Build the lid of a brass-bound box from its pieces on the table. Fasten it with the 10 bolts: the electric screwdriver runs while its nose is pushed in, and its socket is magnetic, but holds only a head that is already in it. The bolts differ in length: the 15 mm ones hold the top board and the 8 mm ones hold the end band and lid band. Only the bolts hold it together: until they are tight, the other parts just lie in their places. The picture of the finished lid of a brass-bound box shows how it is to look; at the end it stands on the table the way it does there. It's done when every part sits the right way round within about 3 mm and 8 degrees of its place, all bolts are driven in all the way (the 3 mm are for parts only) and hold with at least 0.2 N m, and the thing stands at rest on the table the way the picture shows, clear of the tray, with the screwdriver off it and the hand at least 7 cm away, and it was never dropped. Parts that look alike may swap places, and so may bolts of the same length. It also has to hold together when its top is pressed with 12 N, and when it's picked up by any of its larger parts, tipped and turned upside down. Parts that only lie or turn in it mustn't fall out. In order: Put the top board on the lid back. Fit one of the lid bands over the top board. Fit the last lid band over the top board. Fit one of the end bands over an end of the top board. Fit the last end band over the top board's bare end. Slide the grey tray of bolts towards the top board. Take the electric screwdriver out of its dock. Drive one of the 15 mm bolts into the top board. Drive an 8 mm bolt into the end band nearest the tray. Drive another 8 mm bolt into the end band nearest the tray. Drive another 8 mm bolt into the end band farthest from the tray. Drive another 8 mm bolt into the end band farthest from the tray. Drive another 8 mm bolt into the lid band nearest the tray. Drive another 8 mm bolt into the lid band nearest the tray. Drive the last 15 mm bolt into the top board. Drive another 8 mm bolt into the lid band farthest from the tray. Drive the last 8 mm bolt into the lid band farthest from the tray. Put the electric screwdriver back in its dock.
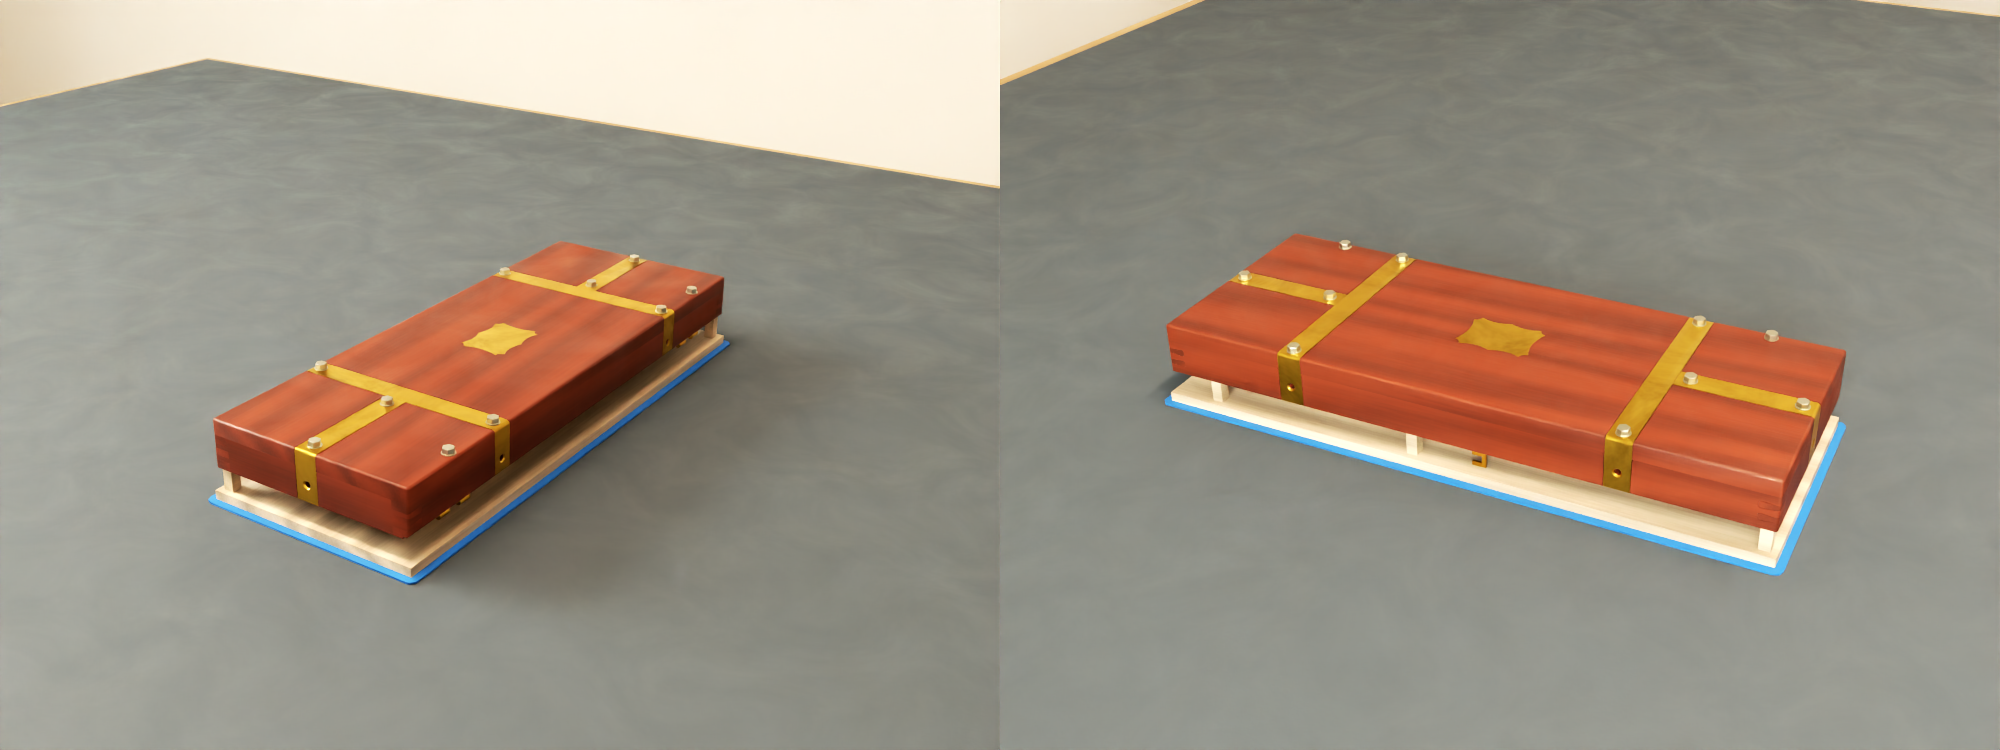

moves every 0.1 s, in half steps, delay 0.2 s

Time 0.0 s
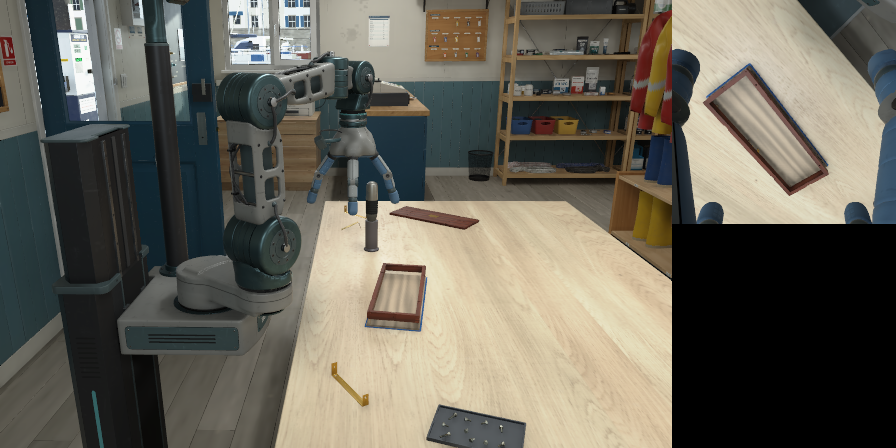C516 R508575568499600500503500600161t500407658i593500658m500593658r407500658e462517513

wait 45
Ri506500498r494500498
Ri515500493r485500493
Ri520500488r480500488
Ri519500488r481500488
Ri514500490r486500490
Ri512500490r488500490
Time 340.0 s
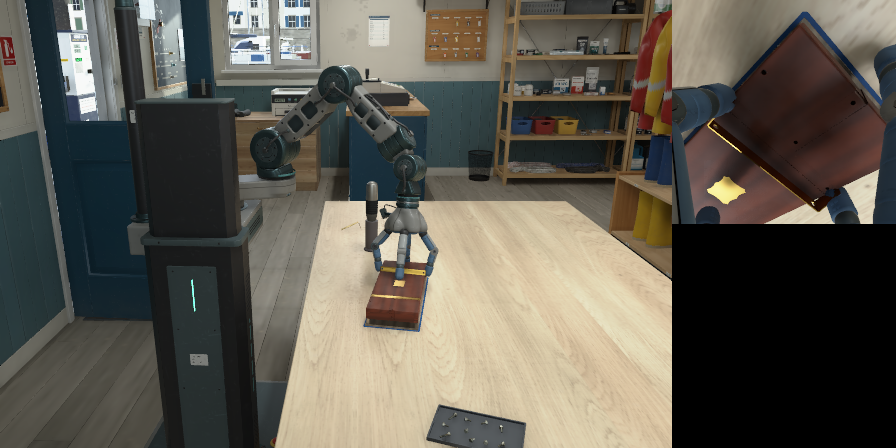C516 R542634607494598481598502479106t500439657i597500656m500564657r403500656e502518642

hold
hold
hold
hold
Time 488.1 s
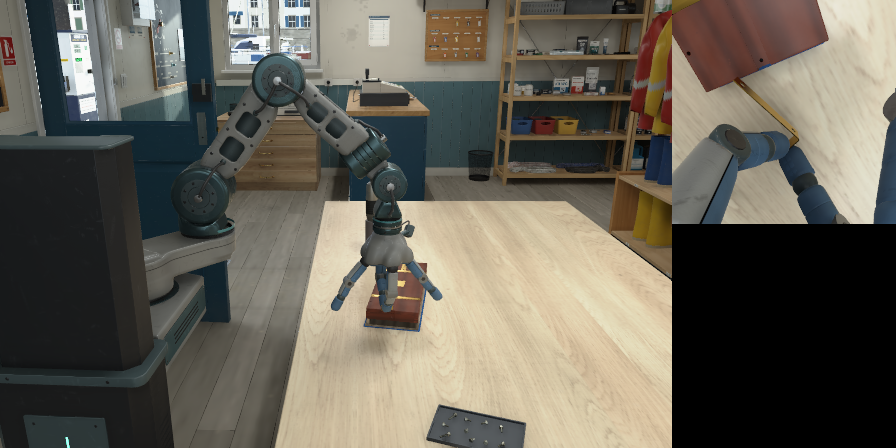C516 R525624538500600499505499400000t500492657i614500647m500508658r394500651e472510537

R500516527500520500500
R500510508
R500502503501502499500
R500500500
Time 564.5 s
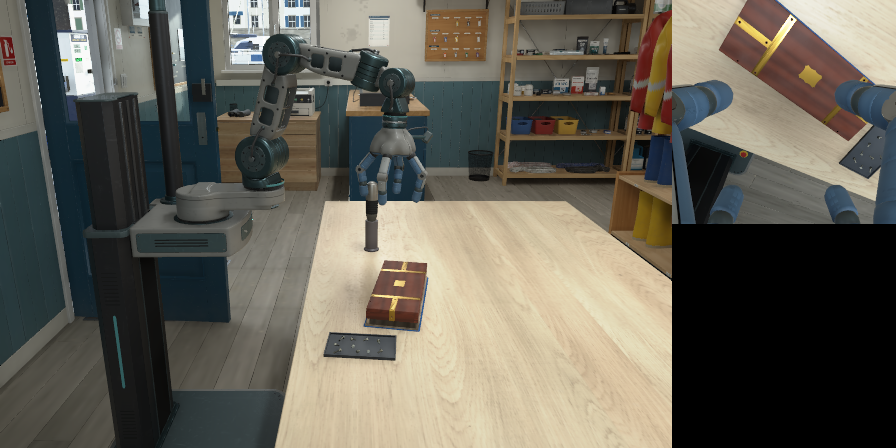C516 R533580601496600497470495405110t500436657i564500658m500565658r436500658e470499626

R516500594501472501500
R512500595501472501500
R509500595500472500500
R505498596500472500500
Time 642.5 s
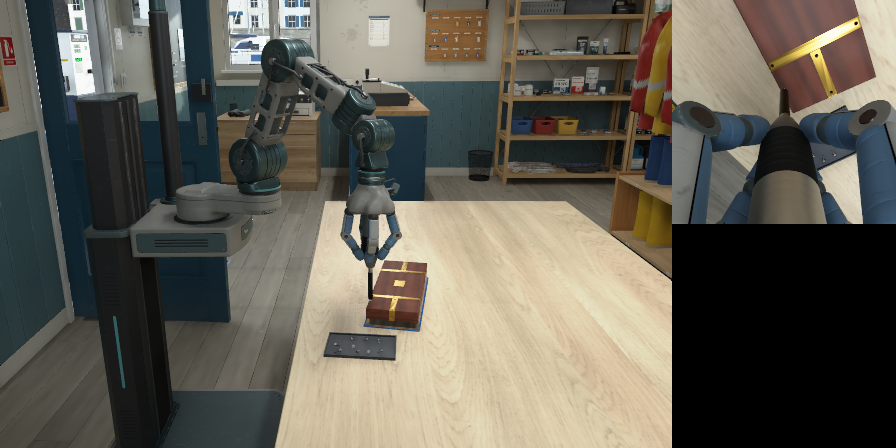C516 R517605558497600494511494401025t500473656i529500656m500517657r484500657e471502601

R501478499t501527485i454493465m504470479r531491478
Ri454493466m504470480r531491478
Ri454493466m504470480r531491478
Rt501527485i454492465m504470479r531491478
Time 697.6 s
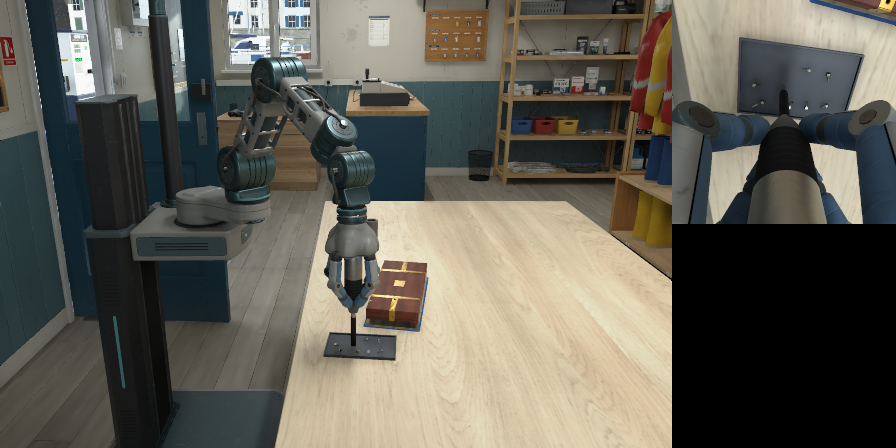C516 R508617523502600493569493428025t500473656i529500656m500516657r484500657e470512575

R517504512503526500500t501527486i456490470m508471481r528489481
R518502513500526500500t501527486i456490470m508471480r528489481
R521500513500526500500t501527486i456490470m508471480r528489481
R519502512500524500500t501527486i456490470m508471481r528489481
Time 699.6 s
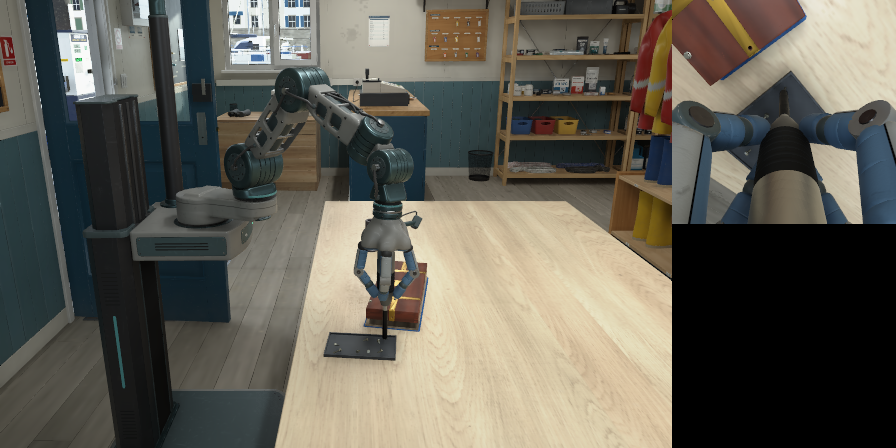C516 R524616532496600494490494401025t500473656i529500656m500517657r484500656e482518580

R505502512t501527485i456490470m508471480r528489481
R500502511t501527485i456490470m508471480r528489481
R497500508t501527486i456490470m508471480r528489481
Rt501527486i456490470m508471480r528489481
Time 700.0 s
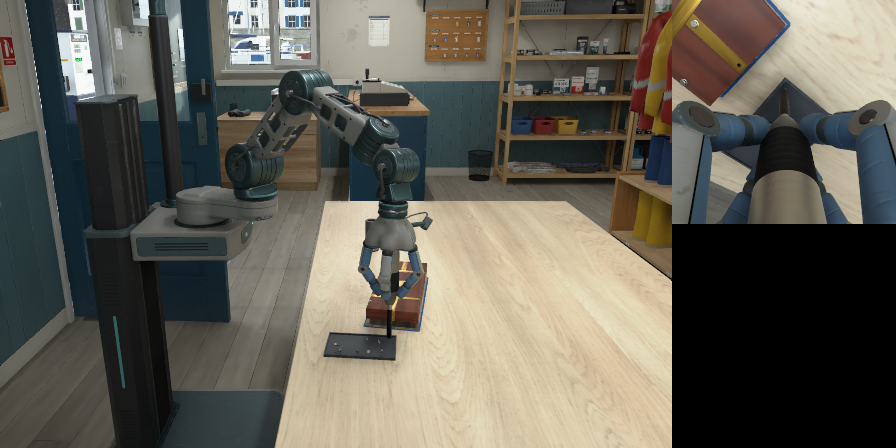C516 R526617533495600495480494402025t500473656i529500656m500517657r484500656e483518581

R499498501t501527486i456490470m508471480r528489481
R500496500t501527485i456490470m508471480r528489481
R500492500t501527485i456490470m508471480r528489481
R500484500t501527486i456490470m508471480r528489481
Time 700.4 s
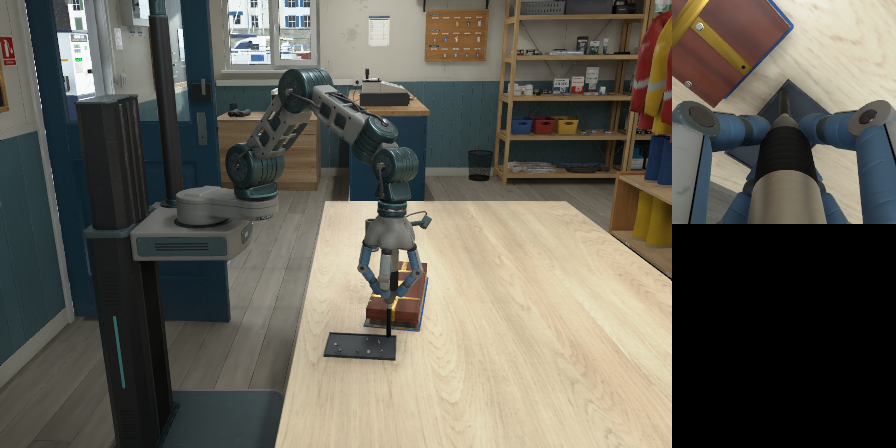C516 R525616534495600495480494402025t500473656i529500656m500517657r484500657e482518582

R499482499t501527486i456490470m508471480r528489481
Rt501527485i456490470m508471480r528489481
R500496500t501527485i456490470m508471480r528489481
Rt501527486i456490470m508471480r528489481
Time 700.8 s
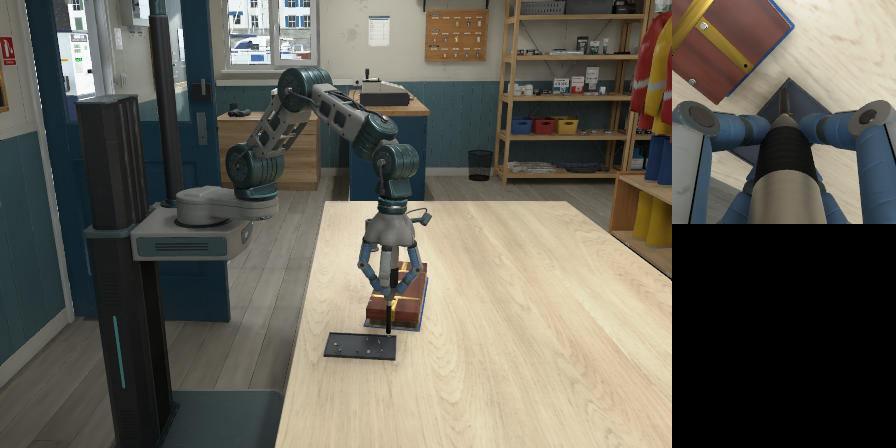C516 R525614534495600495480494402025t500473656i529500656m500517657r484500657e482517582

Rt501527486i456490470m508471480r528489481
Rt501527485i456490470m508471480r528489481
Rt501527485i456490470m508471480r528489481
Rt501527486i456490470m508471480r528489481
Rt501527486i456490470m508471480r528489481
Rt501527485i456490469m508471480r528489481
R480500496499496484500t501527485i456490470m508471480r528489481
R455504493500490465500t501527486i456490470m508471480r528489481
R432508492502486449500t501527486i456490470m508471480r528489481
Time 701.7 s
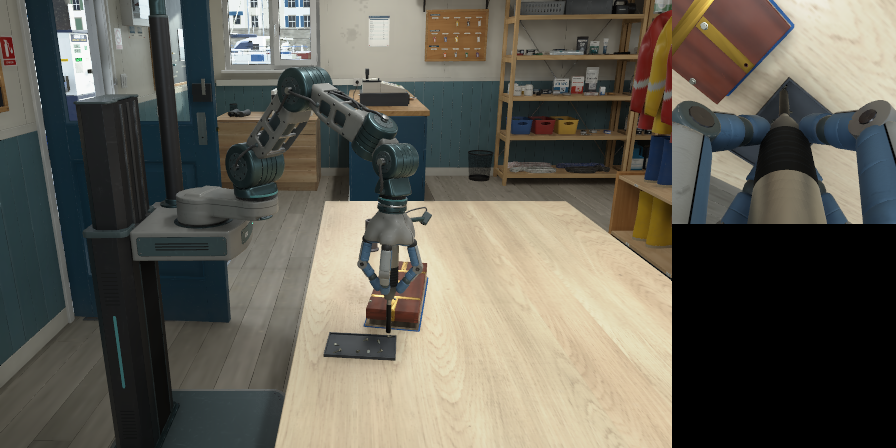C516 R525614534496600495481494402025t500473656i529500656m500517657r484500656e480515582

R427514495504484442500t501527485i456490469m508471480r528489481
R427522495504484439500t501527485i456490469m508471480r528489481
R430526492502484438500t501527485i456490469m508471480r528489481
R435532486501484436500t501527486i456490470m508471480r528489481
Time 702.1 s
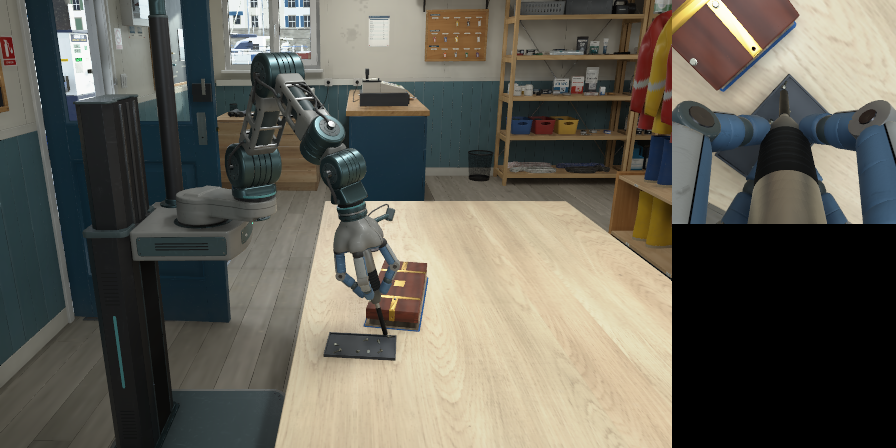C516 R513617533532595497490500401025t500473656i529500656m500516657r484500657e460508577

R441538481501482436500t501527486i456490470m508471480r528489481
R447544478502482438500t501527485i456490469m508471480r528489481
R451548480502484438500t501527485i456490470m508471480r528489481
R462544486500488448500t501527485i456490470m508471480r528489481
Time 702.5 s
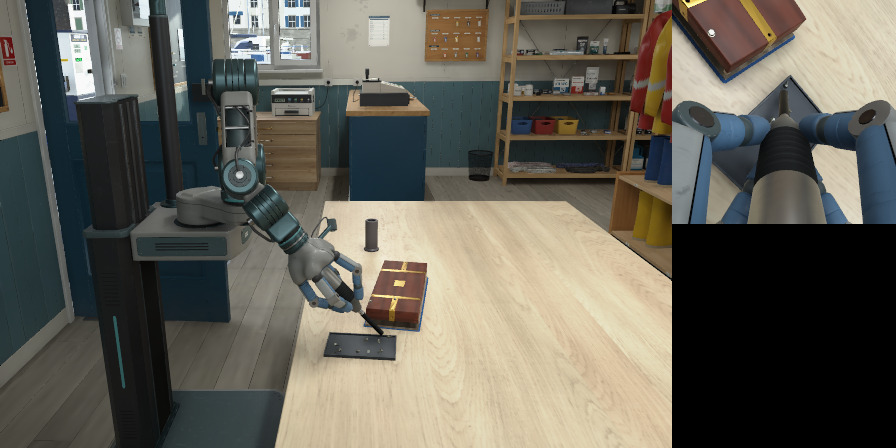C516 R501624530570572504503503400025t500473656i529500656m500516657r485500656e438520549

R475536493500492462500t501527486i456490470m508471480r528489481
R489522500499496479500t501527486i456490470m508471480r528489481
R496508501t501527485i456490470m508471480r528489481
Rt501527485i456490470m508471480r528489481
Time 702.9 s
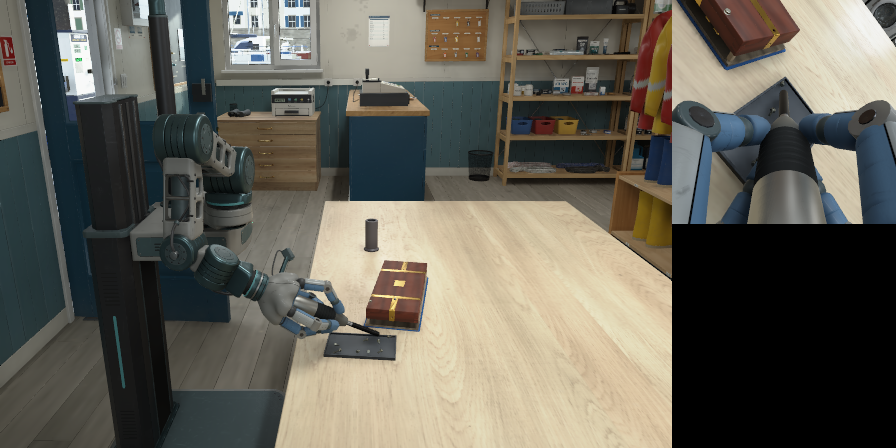C516 R495632527588545511512501401025t500473656i529500656m500516657r485500656e422542532

Rt501527485i456490470m508471480r527489481
Rt501527486i456490470m508471480r527489481
Rt501527486i456490470m508471480r528489481
Rt501527485i456490470m508471480r528489481
Rt501527485i456490470m508471480r528489481
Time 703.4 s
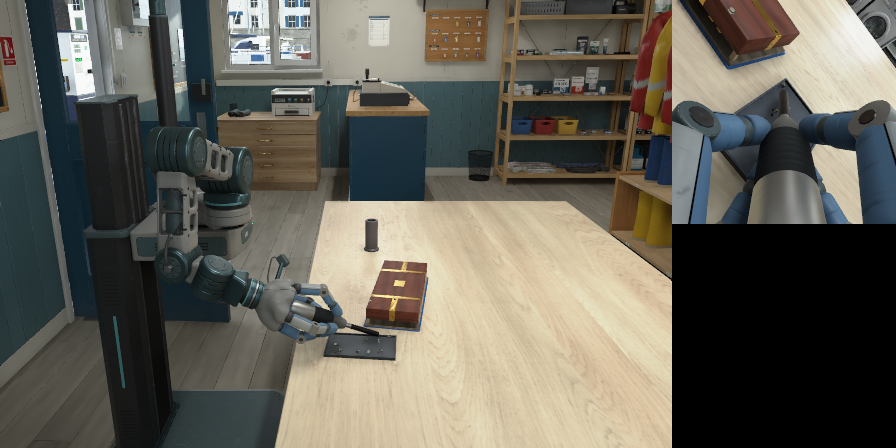C516 R495633527589544511512501401025t500473656i529500656m500516657r484500656e422543532

Rt501527485i456490470m508471480r527489481
Rt501527486i456490470m508471480r527489481
Rt501527486i456490470m508471480r527489481
Rt501527485i456490470m508471480r528489481
Rt501527485i456490470m508471480r528489481
Rt501527485i456490469m508471480r527489481
Rt501527485i456490469m508471480r527489481
Rt501527485i456490470m508471480r527489481
Rt501527485i456490470m508471480r527489481
Rt501527485i456490470m508471480r527489481
Rt501527485i456490470m508471480r527489481
Rt501527485i456490470m508471480r527489481
Rt501527485i456490470m508471480r527489481
Rt501527485i456490470m508471480r527489481
Rt501527485i456490470m508471480r527489481
Rt501527485i456490470m508471480r527489481
Rt501527485i456490470m508471480r527489481
Rt501527485i456490470m508471480r527489481
Rt501527485i456490470m508471480r527489481
Rt501527485i456490470m508471480r527489481
Rt501527485i456490470m508471480r527489481
Rt501527485i456490470m508471480r527489481
Rt501527485i456490470m508471480r527489481
Rt501527485i456490470m508471480r527489481
Rt501527485i456490470m508471480r527489481
R507502502t501527485i456490470m508471480r527489481
R515506505500498500500t501527485i456490470m508471480r527489481
R520508506t501527485i456490470m508471480r527489481
R518506505t501527485i456490470m508471480r527489481
R514504503t501527485i456490470m508471480r527489481
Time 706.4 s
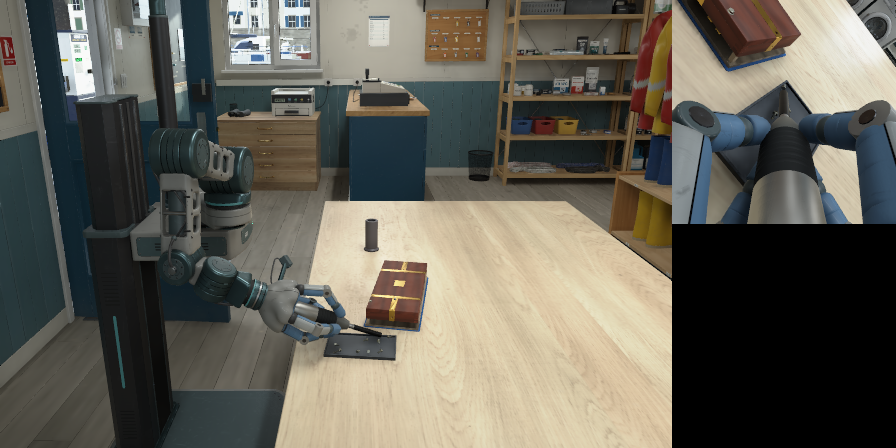C516 R498634528589544512513501401025t500473656i529500656m500516657r484500656e424544532

R511502503t501527485i456490470m508471480r527489481
R508502503t501527485i456490470m508471480r527489481
R507502502t501527485i456490470m508471480r527489481
R508502503t501527486i456490470m508471480r527489482
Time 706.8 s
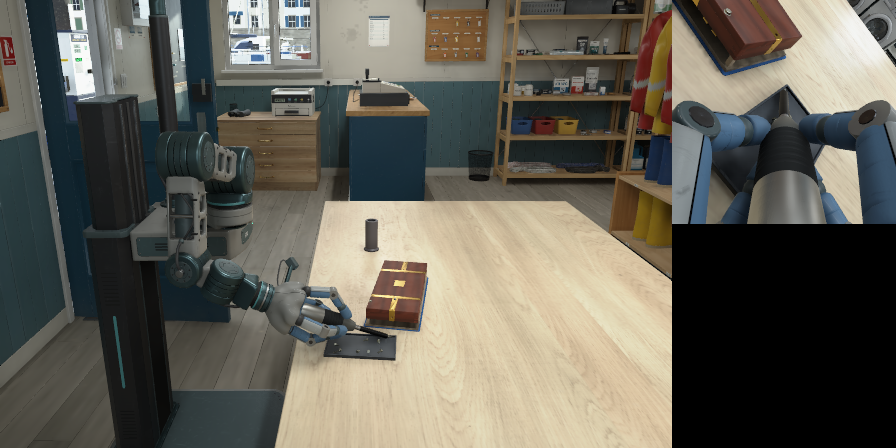C516 R500635529589543512513501401025t500473656i529500656m500516657r484500656e426545532

R508502503t501527486i456490470m508471480r527489482
R507502504t501527486i456490470m508471480r527489482
R505502506t501527485i456490470m508471480r527489481
R505504506506502503500t501527485i456490470m508471480r527489481
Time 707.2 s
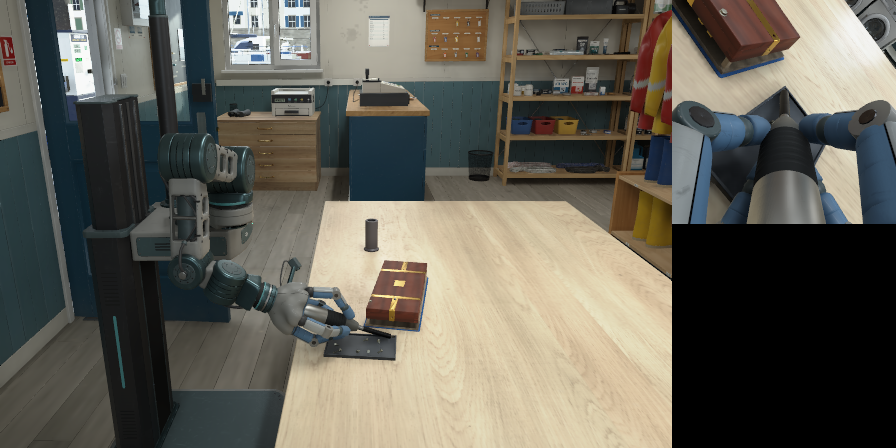C516 R502635529590543511512501401025t500473656i529500656m500516657r484500656e427546531

R505504506514504506500t501527486i456490470m509471480r527489482
R505504506524508508500t501527486i456490470m509471480r527489482
R505504506529512508500t501527486i456490470m509471480r527489482
R503502506534514510500t501527486i456490470m509471480r527489482
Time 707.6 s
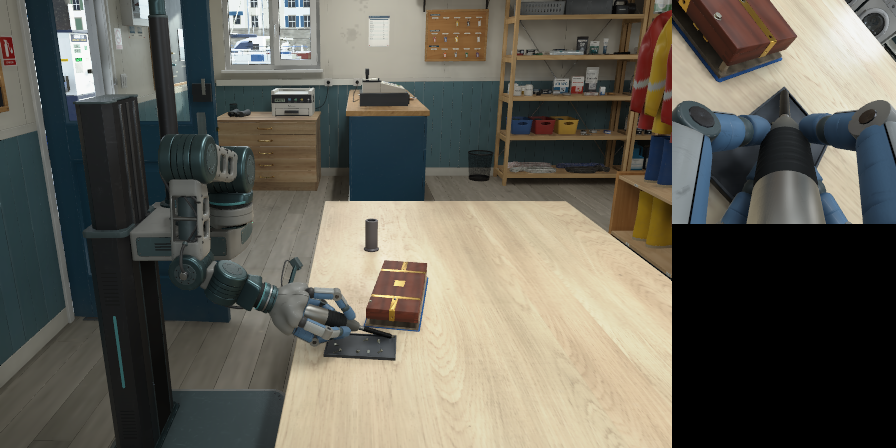C516 R502635529590543511507510401025t500473656i529500656m500516656r485500656e428546531

R503502506535512511500t501527486i456490470m509471480r527489482
R503504506534512510500t501527485i456490470m509471480r527489482
R501504504534514510500t501527485i456490470m509471480r527489482
R503504506535514511500t501527486i456490470m509471480r527489482
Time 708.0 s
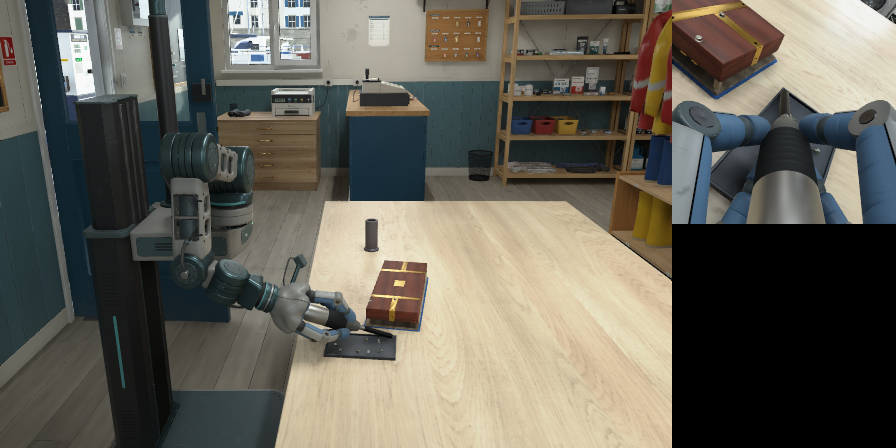C516 R502636529589544512496534406025t500473656i529500656m500516656r485500656e428545531

R503502506535514511500t501527486i456490470m509471480r527489482
R503502506534514510500t501527485i456490470m509471480r527489482
R503502506534514510500t501527485i456490470m509471480r527489482
R503502506535512511500t501527485i456490470m509471480r527489482
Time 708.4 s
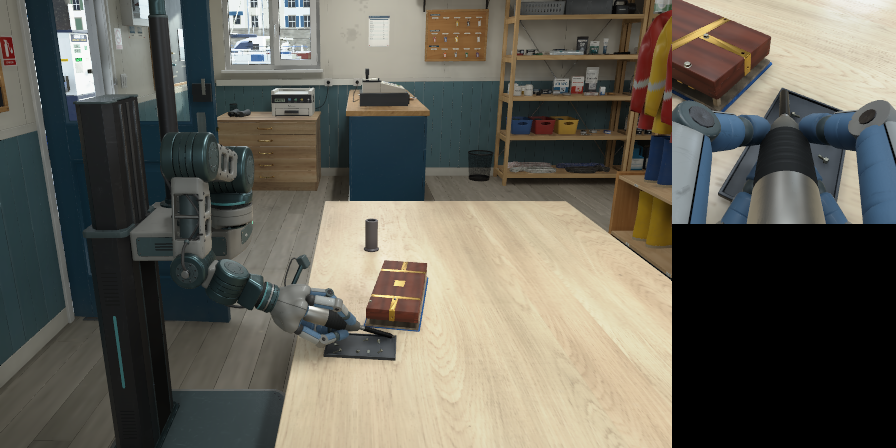C516 R502636530588545514485555418025t500473656i529500656m500516656r485500656e428545531

R503502506535512511500t501527486i456490470m509471480r527489482
R503502506534514510500t501527486i456490470m509471480r527489482
R504502507534514510500t501527485i456490470m509471480r527489482
R503502506535514511500t501527485i456490470m509471480r527489482
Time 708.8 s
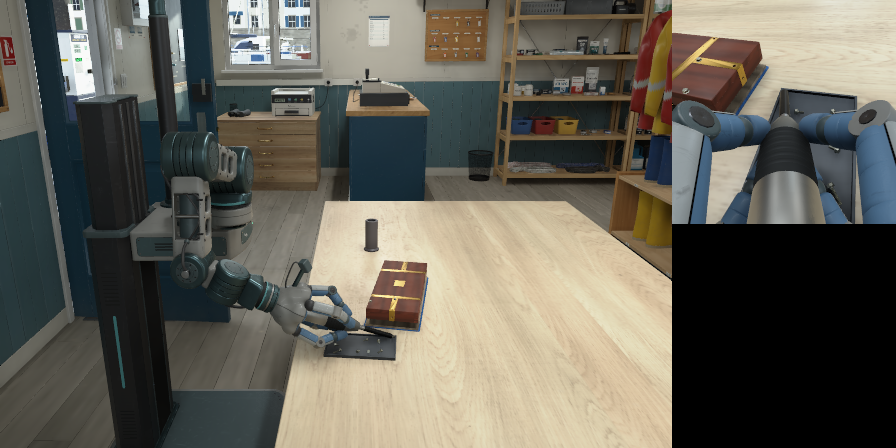C516 R502636530588545515474573437025t500473656i529500656m500516656r485500656e428545531

R503502506535512511500t501527485i456490470m509471480r527489482
R504502504525508509500t501527485i456490470m509471480r527489482
R504502504t501527485i456490470m509471480r527489482
R504502504493496504500t501527485i456490470m509471480r527489482
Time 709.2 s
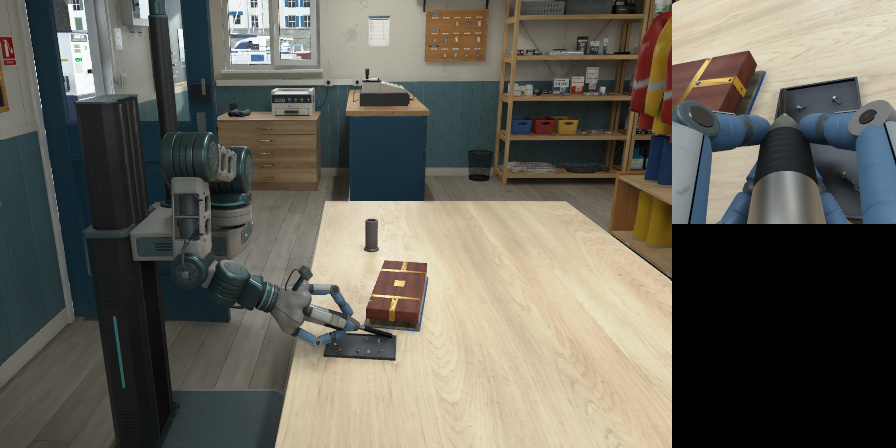C516 R502636531588545517466584457025t500473655i529500656m500516656r485500656e429545531

R504502502477488499500t501527486i456490470m509471480r527489482
R503502500469484499500t501527486i456490470m509471480r527489482
R503500500466482499500t501527485i456490470m509471480r527489482
R504500502465482497500t501527485i456490470m509471480r527489482
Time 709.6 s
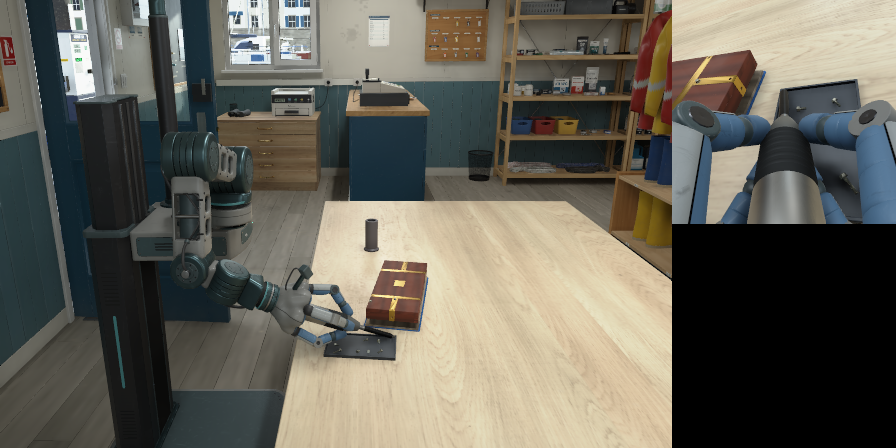C516 R502636531588545516470578445025t500473656i529500656m500516656r485500656e429545531

R506500500466482496500t501527486i456490470m509471480r527489482
R506500500466482496500t501527486i456490470m509471480r527489482
R506498500466482496500t501527486i456490470m509471480r527489482
R504498502466484496500t501527485i456490470m509471480r527489482
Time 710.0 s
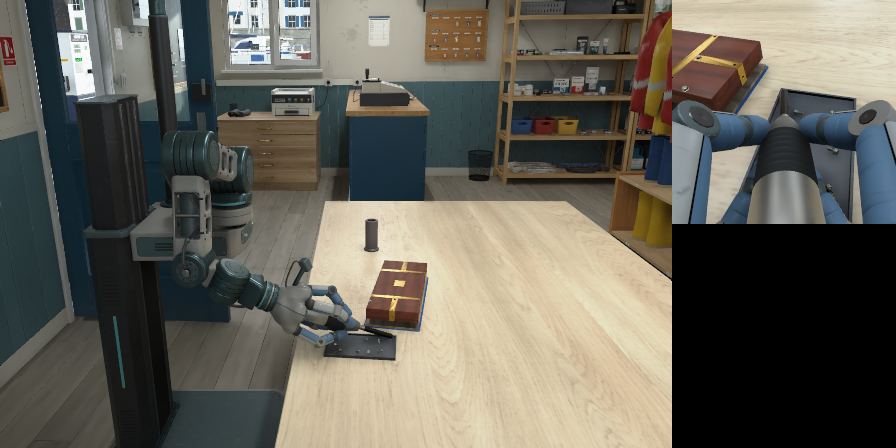C516 R502636530588546515480563425025t500473656i529500656m500516656r485500656e429544531

R504500502466484496500t501527485i456490470m509471480r527489482
R504500502466482496500t501527486i456490470m509471480r527489482
R504500502465482494500t501527486i456490470m509471480r527489482
R504500502465482494500t501527486i456490470m509471480r527489482
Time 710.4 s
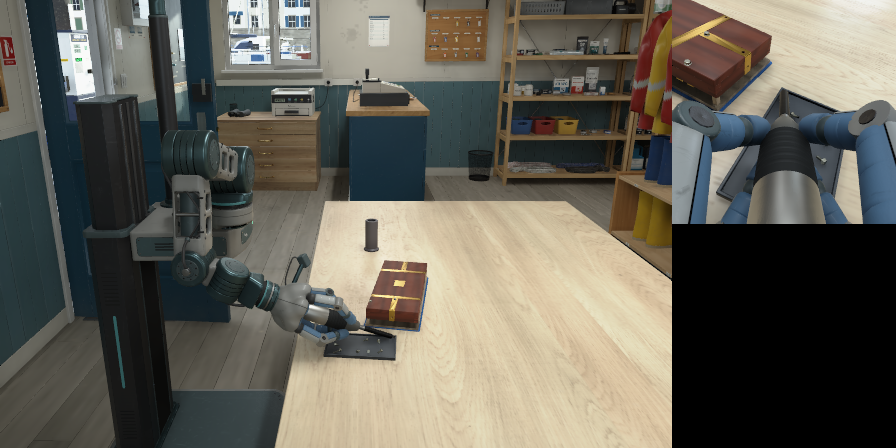C516 R502635530588545513491543410025t500473656i529500656m500516656r485500656e429544532

R504498502466482496500t501527485i456490470m509471480r527489482
R504498502466482496500t501527485i456490470m509471480r527489482
R504500502466482496500t501527486i456490470m509471480r527489482
R504500502470484495500t501527486i456490470m509471480r527489482
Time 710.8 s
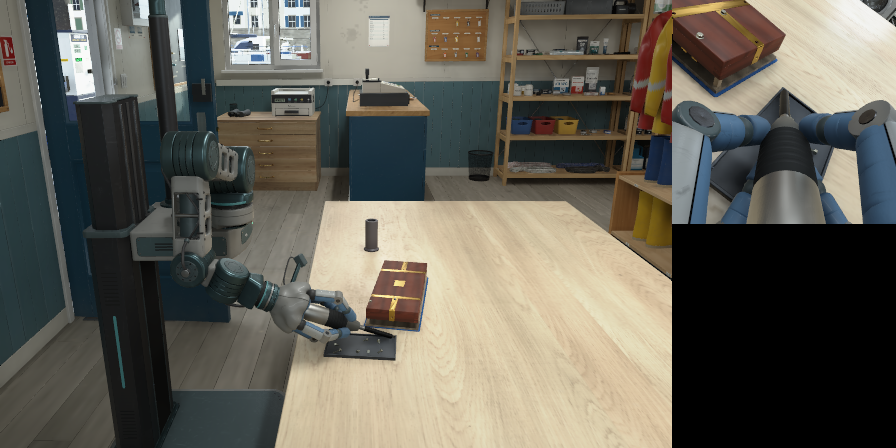C516 R502635529589544511503519402025t500473655i529500656m500516656r485500656e428545532

R504498502475488496500t501527486i456490470m509471480r527489482
R506498503485492498500t501527485i456490470m509471480r527489482
Rt501527485i456490470m509471480r527489482
R504500502499496501500t501527485i456490470m509471480r527489482
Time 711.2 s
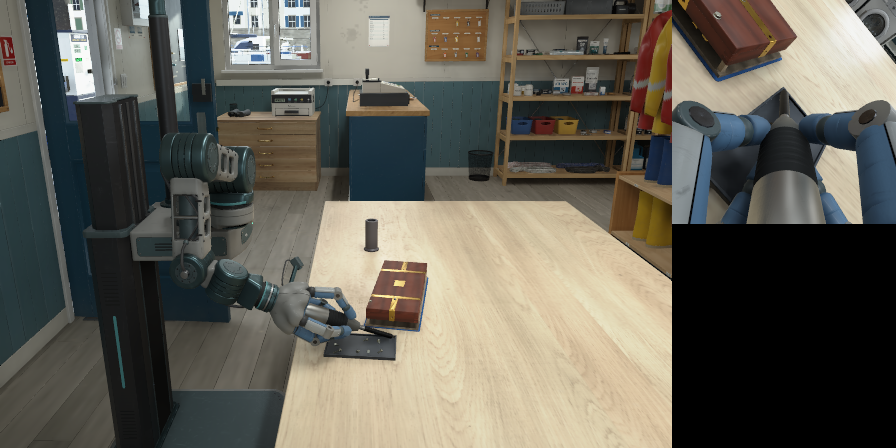C516 R502635529590543510511501401025t500473656i529500656m500516656r484500656e428545532

Rt501527486i456490470m509471480r527489482
R504500504t501527486i456490470m509471480r527489482
Rt501527485i456490470m509471480r527489482
Rt501527485i456490470m509471480r527489482
Rt501527486i456490470m509471480r527489482
